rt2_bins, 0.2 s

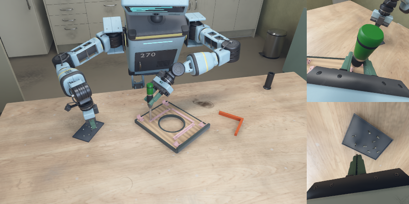R 546 -401 60, -2 9 -100, -99 -16 0, 2. L 524 -117 154, 35 -75 -57, -91 -42 0, 31. Base. Camera 1480 -265 876, -79 14 -60, 18 98 -1

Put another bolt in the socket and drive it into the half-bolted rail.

0 144 153 129 138 140 72 255 128 128 128 128 128 128 255 128 128 128
